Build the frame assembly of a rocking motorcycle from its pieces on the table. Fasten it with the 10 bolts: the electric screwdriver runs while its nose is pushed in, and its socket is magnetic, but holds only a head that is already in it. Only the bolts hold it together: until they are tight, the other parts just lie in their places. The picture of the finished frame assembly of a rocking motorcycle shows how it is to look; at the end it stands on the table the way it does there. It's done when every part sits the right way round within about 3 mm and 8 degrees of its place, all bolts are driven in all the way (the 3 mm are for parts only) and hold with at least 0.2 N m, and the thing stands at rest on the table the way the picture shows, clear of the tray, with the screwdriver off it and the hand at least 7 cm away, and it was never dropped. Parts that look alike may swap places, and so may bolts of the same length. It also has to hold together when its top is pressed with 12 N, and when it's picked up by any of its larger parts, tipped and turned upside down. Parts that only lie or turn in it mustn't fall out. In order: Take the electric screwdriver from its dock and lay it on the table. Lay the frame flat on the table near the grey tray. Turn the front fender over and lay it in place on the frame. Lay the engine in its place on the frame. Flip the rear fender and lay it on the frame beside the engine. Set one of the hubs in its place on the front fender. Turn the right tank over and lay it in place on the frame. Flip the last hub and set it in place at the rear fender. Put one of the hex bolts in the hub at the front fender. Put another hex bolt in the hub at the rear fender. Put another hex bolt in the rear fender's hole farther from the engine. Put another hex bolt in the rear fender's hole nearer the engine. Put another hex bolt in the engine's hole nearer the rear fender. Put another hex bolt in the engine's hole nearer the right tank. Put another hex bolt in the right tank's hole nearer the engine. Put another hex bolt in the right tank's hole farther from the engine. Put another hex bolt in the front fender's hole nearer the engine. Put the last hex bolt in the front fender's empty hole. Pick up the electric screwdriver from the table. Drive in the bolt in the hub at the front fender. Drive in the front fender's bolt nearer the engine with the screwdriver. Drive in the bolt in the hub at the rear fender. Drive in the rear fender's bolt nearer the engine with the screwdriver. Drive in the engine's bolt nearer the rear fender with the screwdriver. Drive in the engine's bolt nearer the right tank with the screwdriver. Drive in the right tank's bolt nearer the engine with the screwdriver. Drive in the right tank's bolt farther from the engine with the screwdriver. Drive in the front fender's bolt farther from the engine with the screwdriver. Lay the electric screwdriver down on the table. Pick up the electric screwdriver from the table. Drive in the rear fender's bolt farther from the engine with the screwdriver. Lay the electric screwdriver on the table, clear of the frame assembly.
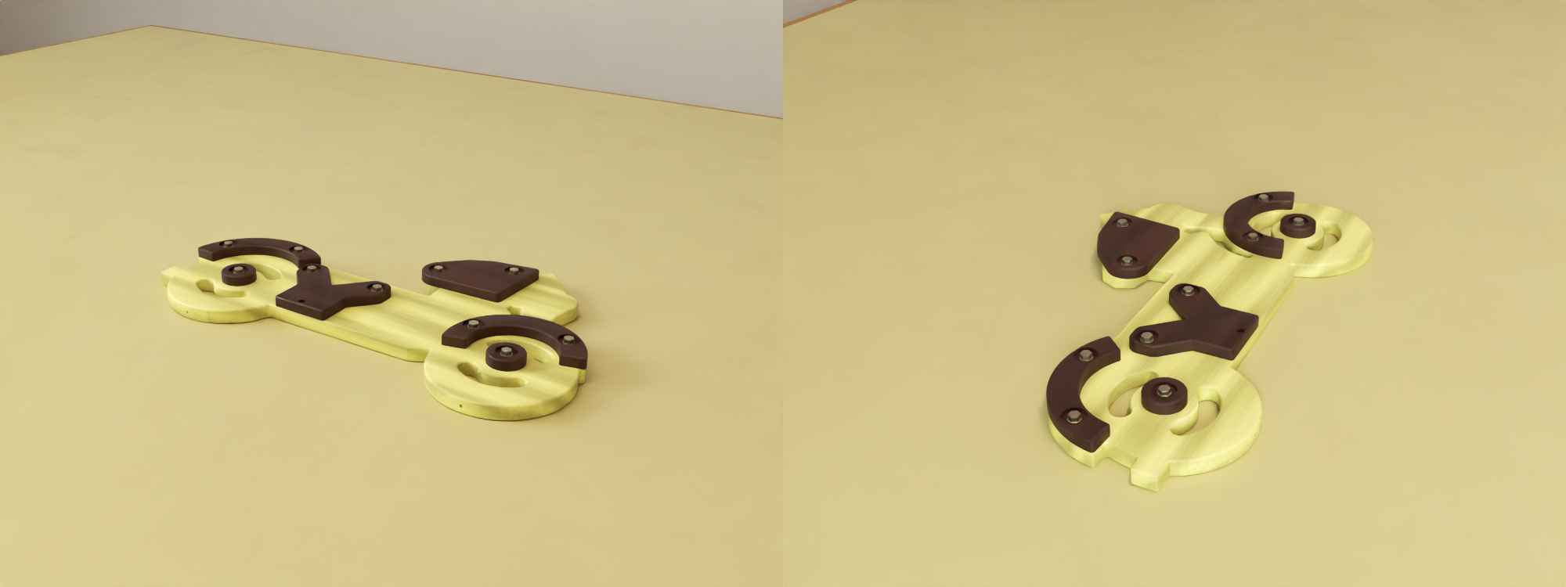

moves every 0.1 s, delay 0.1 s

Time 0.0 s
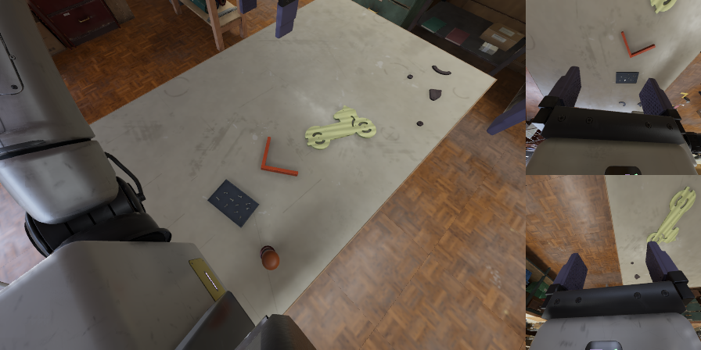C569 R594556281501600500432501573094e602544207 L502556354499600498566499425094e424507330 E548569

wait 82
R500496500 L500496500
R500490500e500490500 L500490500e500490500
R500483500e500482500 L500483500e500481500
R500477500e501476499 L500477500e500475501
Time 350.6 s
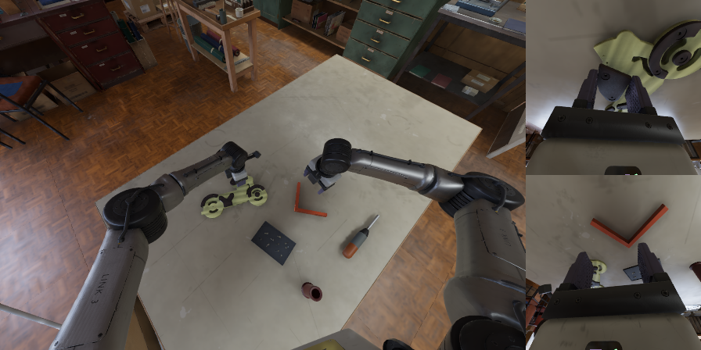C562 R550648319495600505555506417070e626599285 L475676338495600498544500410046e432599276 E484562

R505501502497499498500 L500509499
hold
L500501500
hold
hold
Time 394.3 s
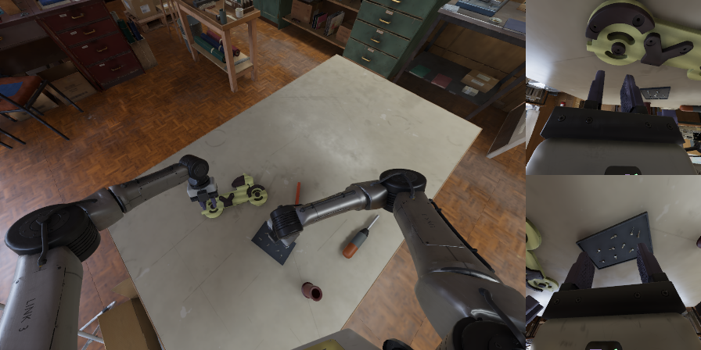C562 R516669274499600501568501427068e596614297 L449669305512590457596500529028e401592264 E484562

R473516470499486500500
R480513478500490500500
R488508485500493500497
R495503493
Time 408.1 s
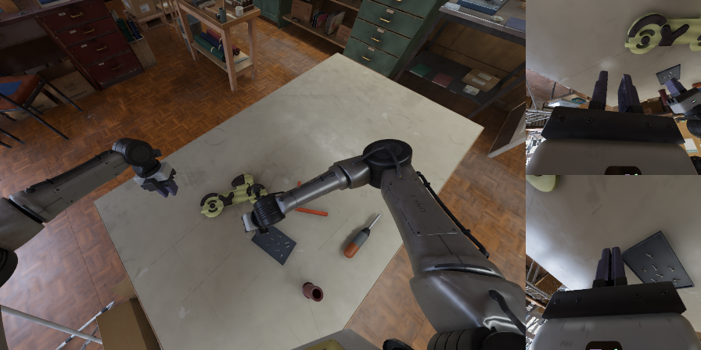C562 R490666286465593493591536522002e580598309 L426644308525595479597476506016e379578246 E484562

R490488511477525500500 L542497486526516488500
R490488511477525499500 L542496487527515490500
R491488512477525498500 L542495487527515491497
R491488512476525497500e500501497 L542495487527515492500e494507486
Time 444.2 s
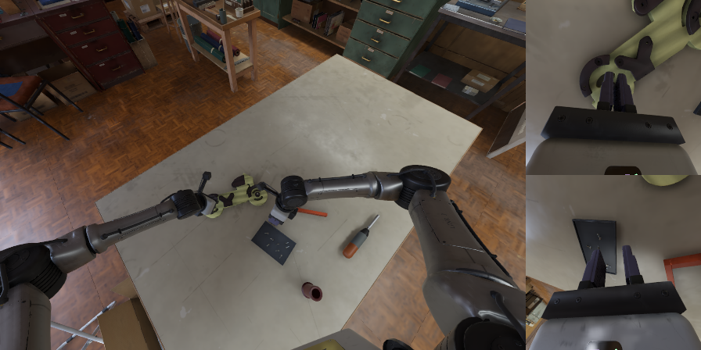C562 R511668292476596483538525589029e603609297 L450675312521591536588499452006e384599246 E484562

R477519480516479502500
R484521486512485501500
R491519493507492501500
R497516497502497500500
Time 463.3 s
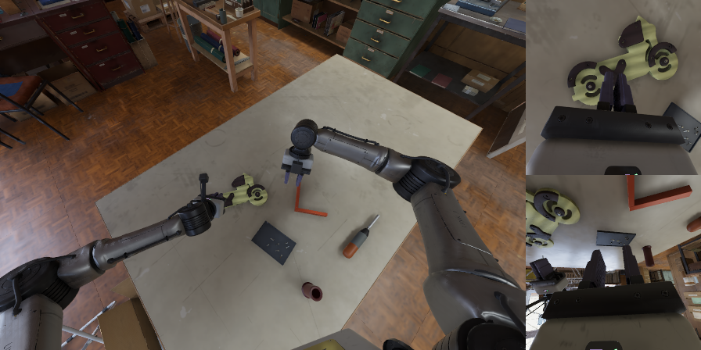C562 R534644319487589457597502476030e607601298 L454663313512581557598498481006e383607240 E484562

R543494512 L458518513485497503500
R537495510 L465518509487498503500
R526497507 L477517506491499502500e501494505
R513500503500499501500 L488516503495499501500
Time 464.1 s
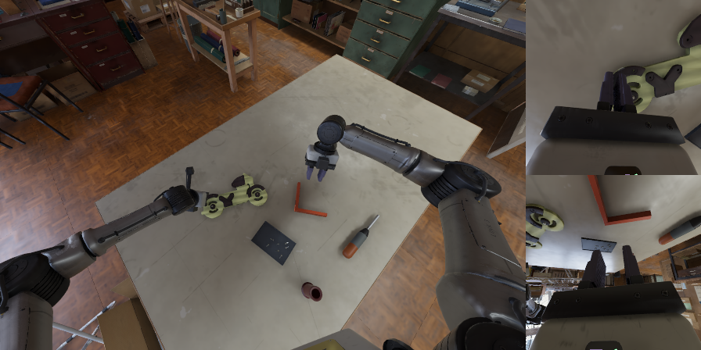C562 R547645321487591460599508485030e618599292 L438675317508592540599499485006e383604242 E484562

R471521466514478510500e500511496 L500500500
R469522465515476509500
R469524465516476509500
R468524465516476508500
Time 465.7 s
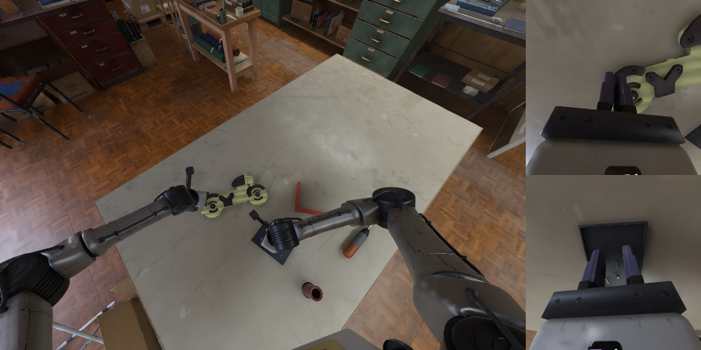C562 R507680279478597511549501587030e595626289 L438674317507591540599499485006e383603242 E484562

hold
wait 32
R500500500500500500481
L500501500
L500503500
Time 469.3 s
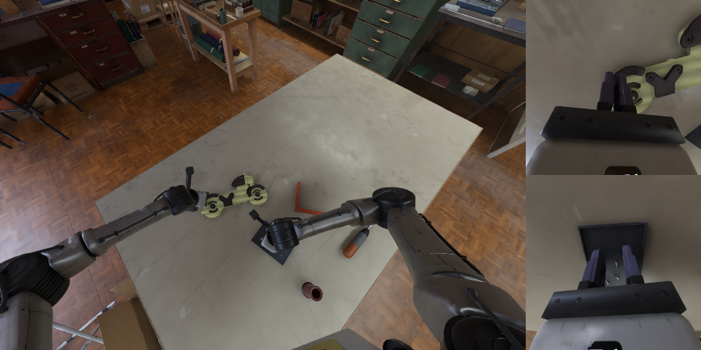C562 R507680279477597511549501587030e596626289 L438674317507591540599499485006e383603242 E484562

L500504500
L500503500
R500501500 L500503500
R500503500
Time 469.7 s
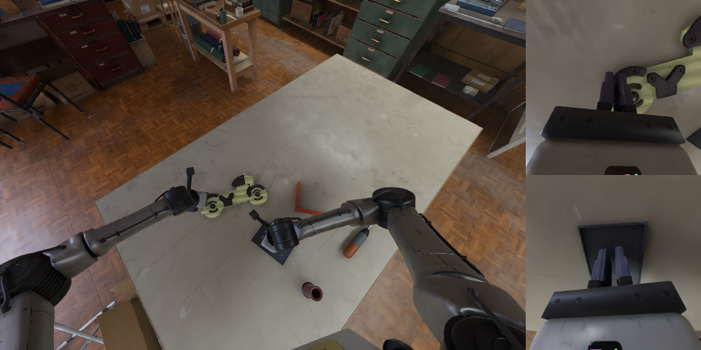C562 R507680279477597511549501587011e596626289 L438676317507591540599499485006e383604242 E484562

R500505500 L501502499
R501506500 L501503499
R501505500
R502505500 L501503499500500500500
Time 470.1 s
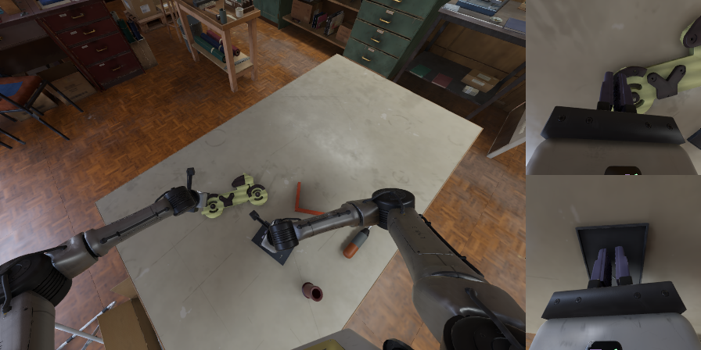C562 R507682279477597511549501587011e596626288 L438676317507591540599499485006e384604242 E484562

hold
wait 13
L501503498
hold
hold
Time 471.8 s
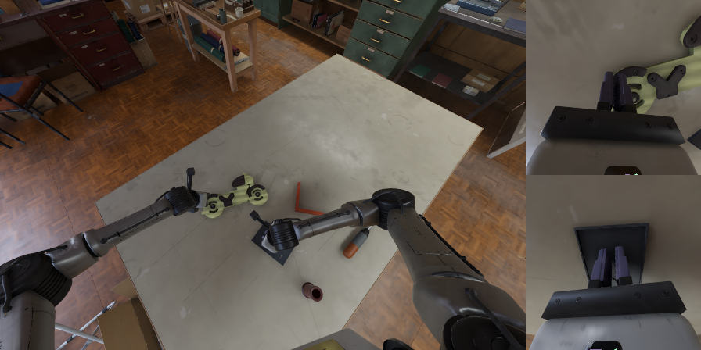C562 R507682279477597511549501587010e596627288 L438676317507591540599499484006e384604242 E484562

hold
hold
hold
L500500500
hold
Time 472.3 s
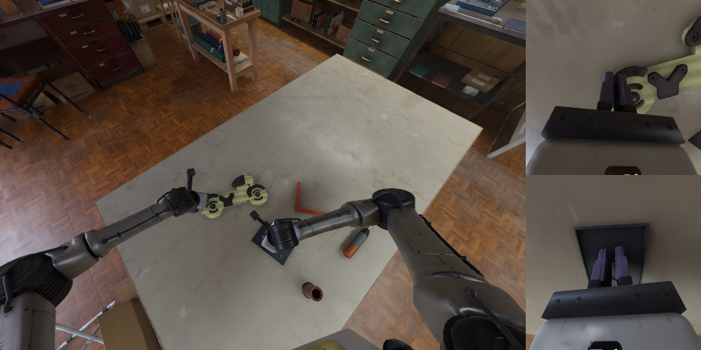C562 R507682279477597511549501587010e596627288 L438676317507591540599499484006e384605241 E484562

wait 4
R501503499500500499489
L500501500
L500502501
L500503500
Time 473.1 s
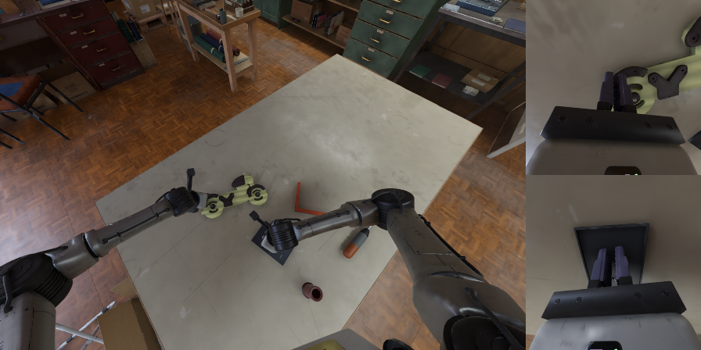C562 R507682279478597511549501587010e595627288 L438677317507591540599499485006e384605241 E484562

L500503500
hold
hold
hold
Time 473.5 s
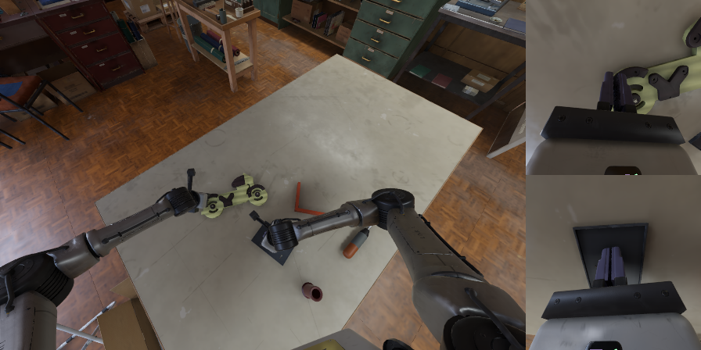C562 R507682279478597511549501587002e595627288 L438677317507591540599499485006e384605242 E484562

hold
hold
hold
hold
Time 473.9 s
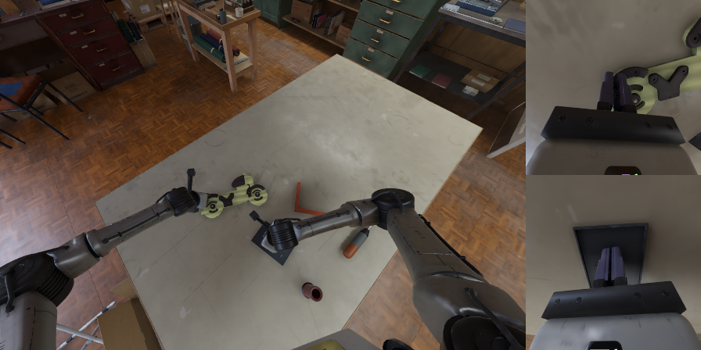C562 R507682279478597511549501587002e595627288 L438677317507591540599499485006e384605242 E484562

hold
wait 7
L499501499500500500514
L499501499500500500507
hold
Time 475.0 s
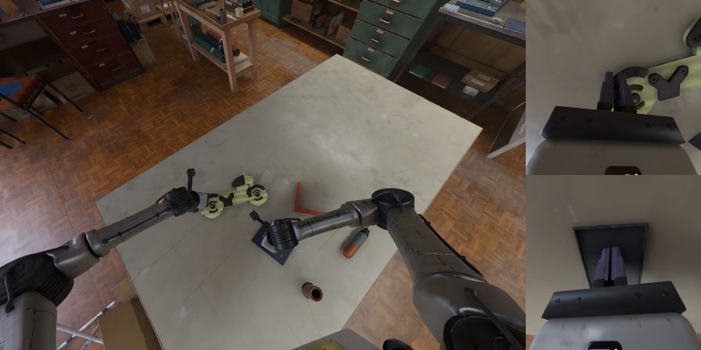C562 R507682279478597511549501587002e595627288 L438677317508591540599499485006e384605241 E484562

hold
hold
hold
R500502499
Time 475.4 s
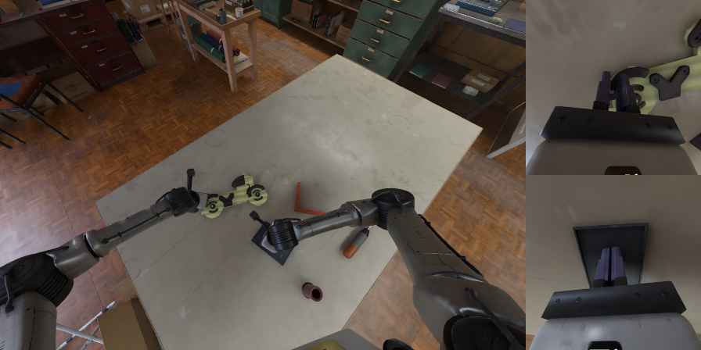C562 R507682279478597511549501587002e595627288 L438677317507591540599499485013e384605241 E484562

R500498499
R500492498
R499484501497503501500
R497478506493506501500
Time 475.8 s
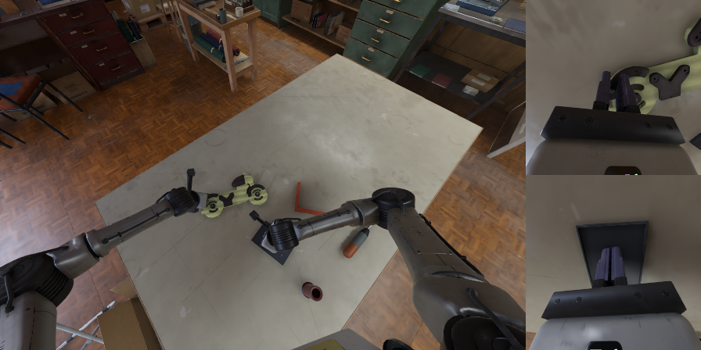C562 R507680278478597511549502587002e595626288 L438677317507591540599499485013e384605242 E484562

R494478511487513501500
R491482514481519501500
R490486516477523499500
R489486517476524496500
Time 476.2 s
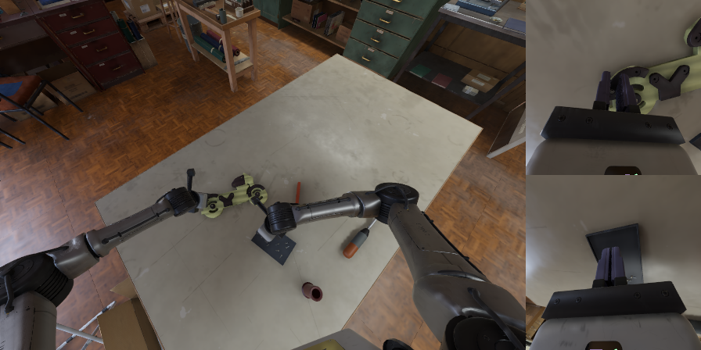C562 R504671284477597491570523568002e594623292 L438677317507591540599499485013e384605242 E484562

R489485518476524494500 L501496500
R488486518477523493500 L501491500e498492502
R488486519477523492500 L504481499501500500500
R487486518476523491500 L509472496502501500500
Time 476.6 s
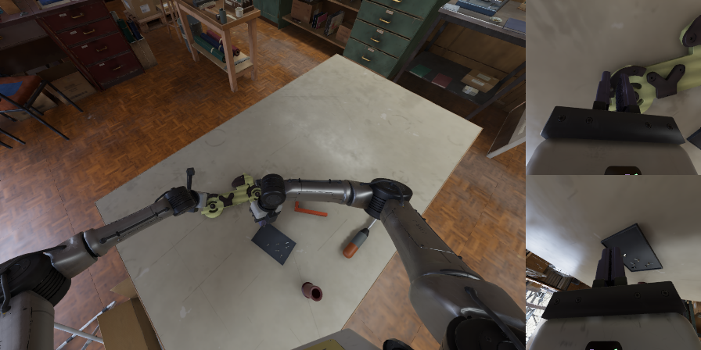C562 R500666290479592468588532534002e590622294 L438675317507591540599499485013e383604242 E484562

R488486518476522489500 L520470491504501499500
R488486518477521487500 L532473486506502499500
R489486516479519486500 L541476482507503498500
R490487514481517486500 L543477482508503498500
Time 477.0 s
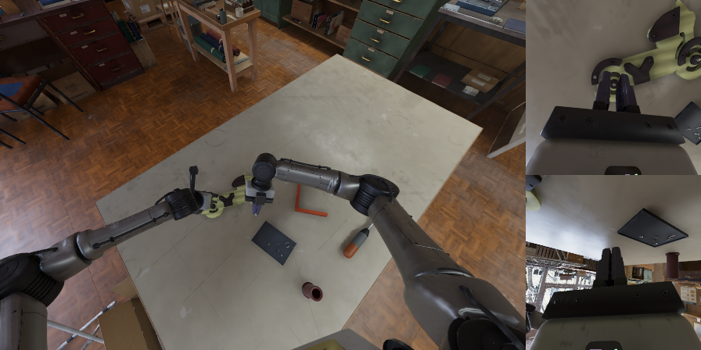C562 R495660297480580444598520494002e581621297 L448663313509588546598499482013e382601242 E484562

R492489511485512489500 L541478482508502498500e509506508
R495493507490507492500 L540479482508502498500
R498497504495504496500 L541478483508503498500
L541477484508502499500
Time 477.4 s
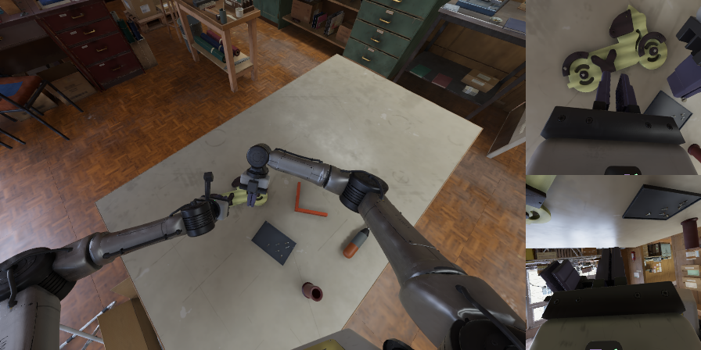C562 R492655300481571432597503476002e573620299 L466653305514582556598499479013e386604244 E484562

L541477484508502499500
L540478484508502498500e523508517
L534485489507502498500
L527494496505502499500
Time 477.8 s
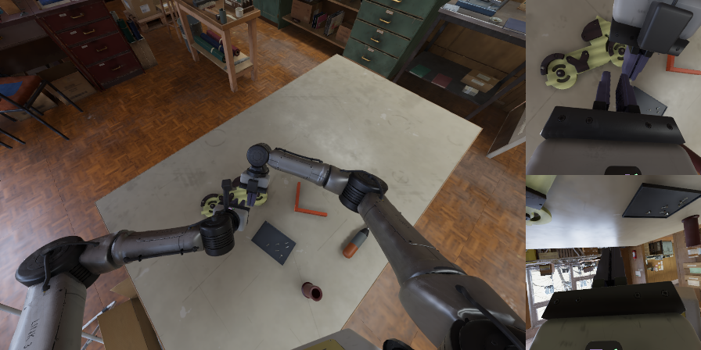C562 R492655300481570432597503475002e573620299 L483643298517574565597499475013e394609251 E484562

L518503502503501500500
L508507506
L502506506
hold
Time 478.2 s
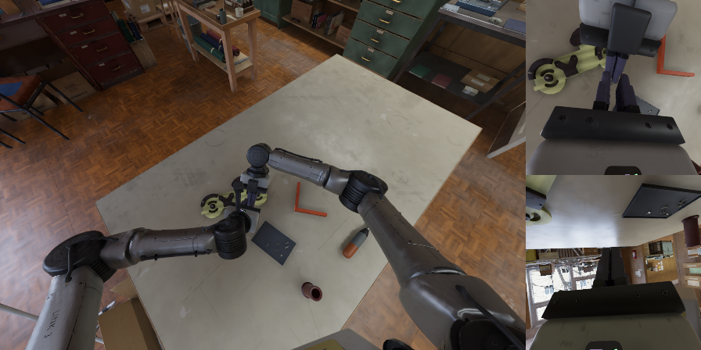C562 R492655300481570432597503475002e573620299 L489645299518572567597500474013e401612254 E484562

hold
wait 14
L500501501
L501502502
L501503503
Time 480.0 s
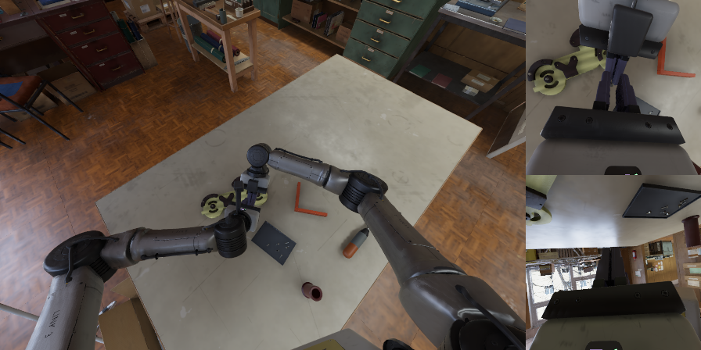C562 R492655300481570432597503475002e573620299 L489645300518572567597500474013e401612254 E484562

L501504504
L500503505500500501500
L500503504
L500502503
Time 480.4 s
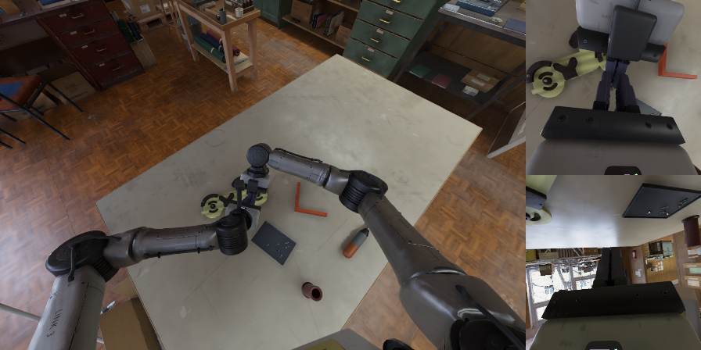C562 R492655300481570432597503475002e573620299 L490646302518572567597500474013e402613255 E484562

hold
hold
L500500500500500500487
hold
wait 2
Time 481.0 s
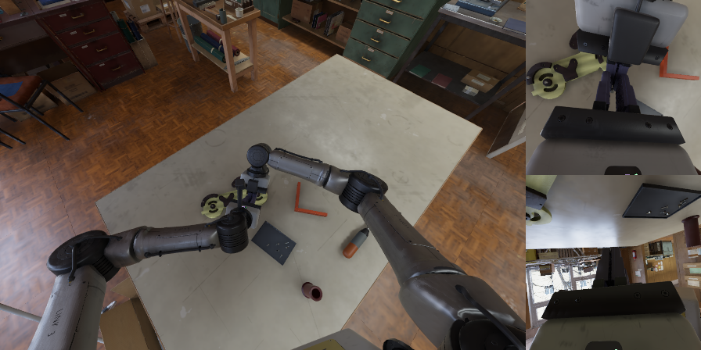C562 R492655300481570432597503475002e573620299 L490647302517572567597501474013e402613255 E484562

hold
hold
hold
hold
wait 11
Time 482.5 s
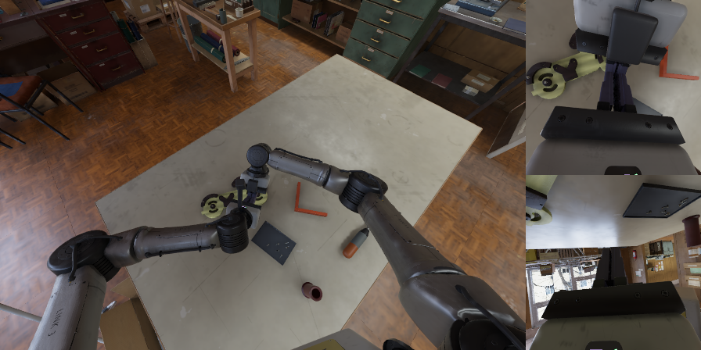C562 R492655300481570432597502475001e573620299 L490647302518572567597501474006e402613255 E484562

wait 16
R500500500500500500514
R501500500500500500508
hold
hold
hold
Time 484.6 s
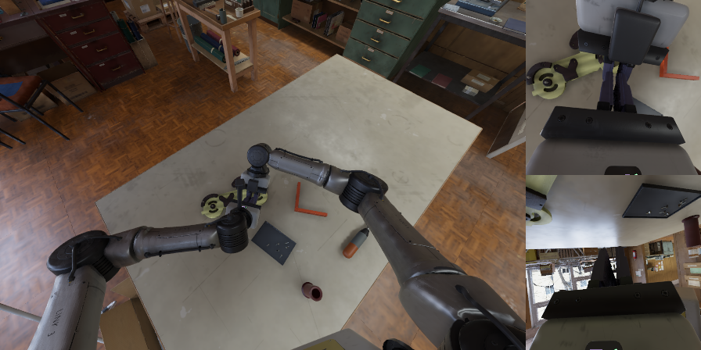C562 R492655300481570432597503475015e573620299 L490647302517572567597501474006e402613255 E484562

hold
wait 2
R500499501
R501496505
R506493511500500500504 L499500501
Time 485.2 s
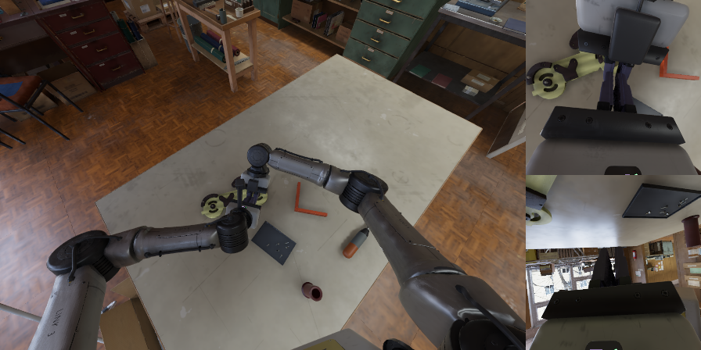C562 R492655301481570432597503475009e573620299 L490647302517572567597501474006e402613255 E484562

R516489518 L496502503499501500500
R527488521500500500511 L491505506498501501500e492492499
R538489519 L483509509496502502500
R545490516500500500515 L476513512494504502500
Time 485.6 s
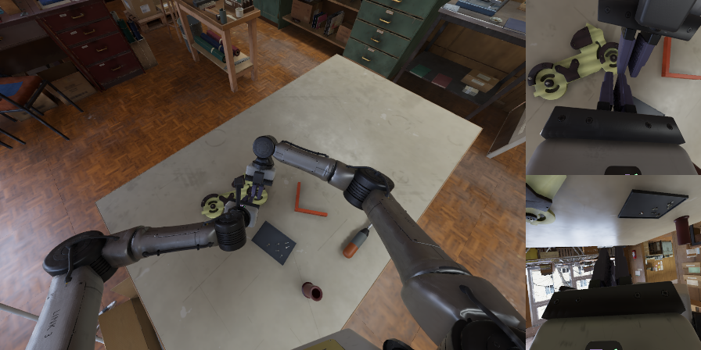C562 R498651307481570432597503475011e577617300 L488648303518573566596501473006e400611254 E484562

R548491514 L470516515493505502500
R547492514500500500504 L467517518492505503500
R546493514e533486497 L465518519492506503500
R546493514e533479499 L465517519492506503500
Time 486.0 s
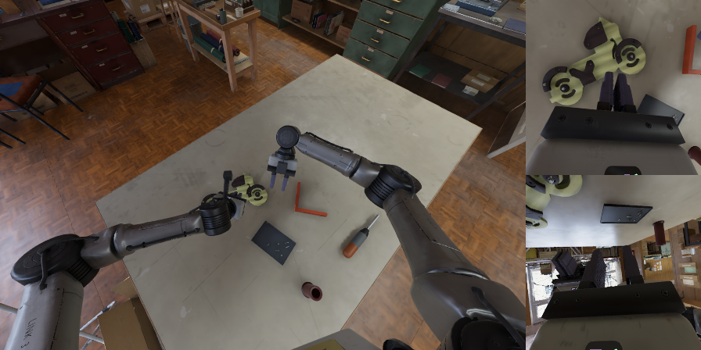C562 R518647314480571432597503475030e592613299 L476655310519580557594501467006e393606251 E484562

R546491514 L466517518492505503500
R546490513 L467517518492505503500
R543491511e526482495 L468518517492506502500e495485502
R537492509e523478497 L470516517493505502500
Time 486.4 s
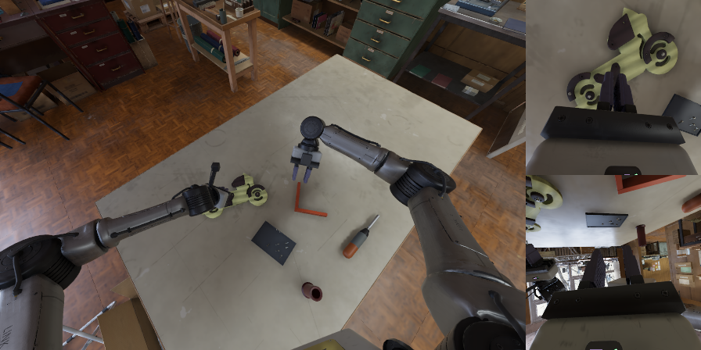C562 R540643320480570432597503475030e608604296 L460663319520587544591501458006e388598250 E484562

R526493507 L475516514495504502500
R515497503500499500500 L481516509496503501500
R504503496502497502500 L489516505497502501500
R494508488506494506500 L495515502
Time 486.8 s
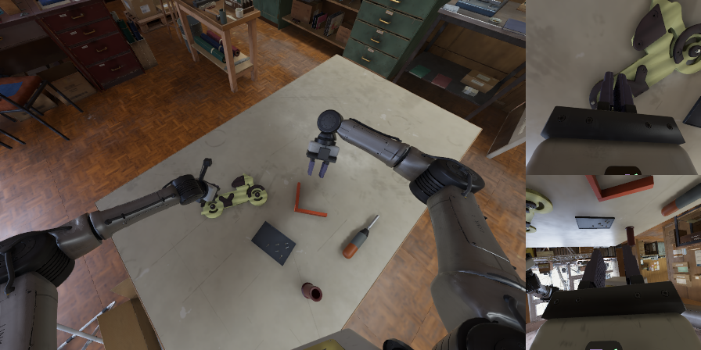C562 R550641322480571432597504476030e613600295 L450670324521591536588499453006e388597252 E484562

R487513479511489511500 L499512501
R481517471515484515500 L500509499
R477520465518480517500 L500505499
R475521463519477517500
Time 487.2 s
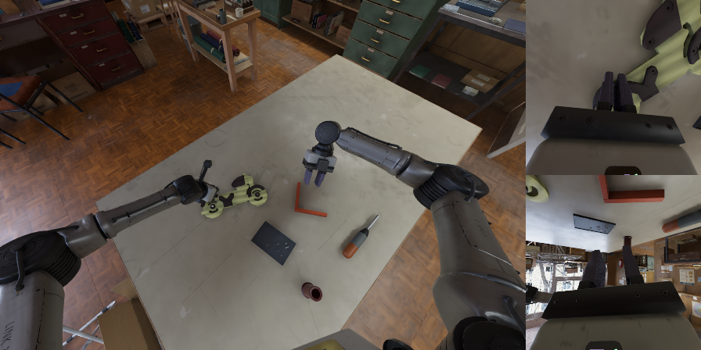C562 R545646315480577440598520492030e616603292 L449674324520591536588499453006e389599252 E484562

R476522464520476515500e505510491
R476521464520475514500
R476519464520475513500
R474519463520475512500
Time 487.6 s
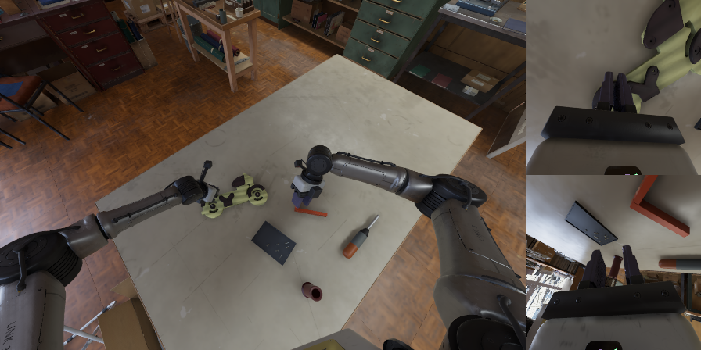C562 R534656300479588457586537534030e618608288 L449675324520591536588499453006e390599252 E484562

R474519463521474511500
R474519464521473510500
R475520464521474509500
R475520463521474507500
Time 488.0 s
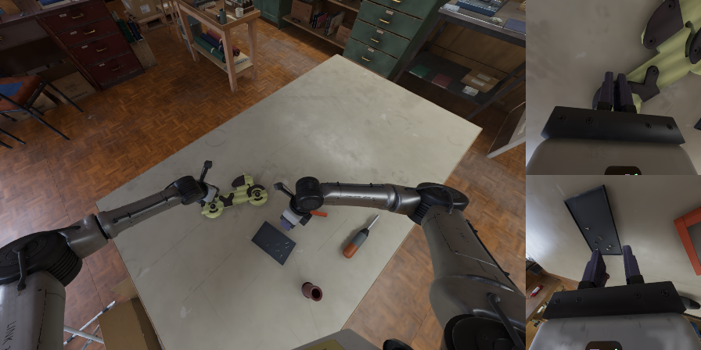C562 R521665283477595479554530578030e612617286 L449675324520591536588499453006e390599252 E484562

R477520464520474504500
R479518469518477502500
R484518477514483501500
R490518485510489501500
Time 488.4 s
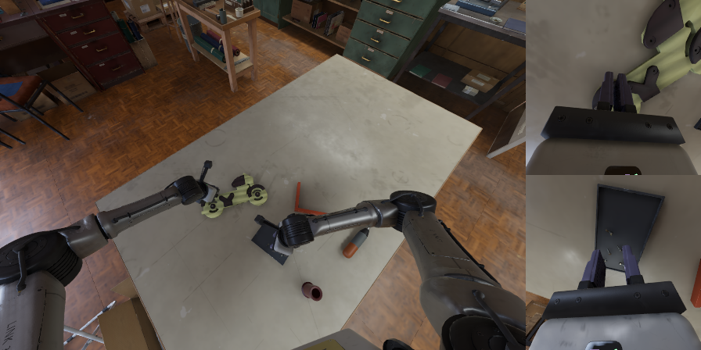C562 R512673271475597496524510597030e604625285 L449675324520591536588499453006e390599252 E484562

R497517492505494500500
R501514497
R501507501
R500502501
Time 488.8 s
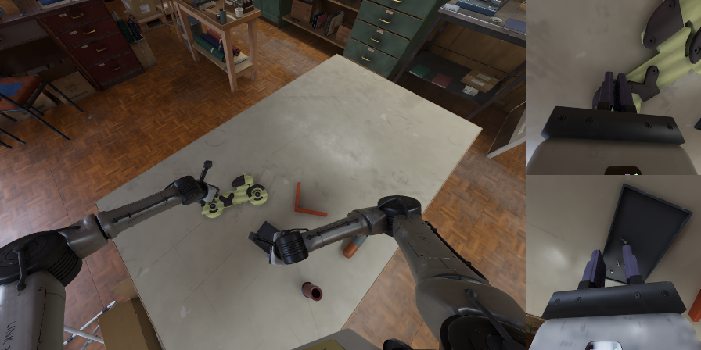C562 R510680267475597502513501599030e600629283 L449675324520591536588499453006e390599252 E484562

hold
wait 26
R500500500500500500479
L499502501
L498503501
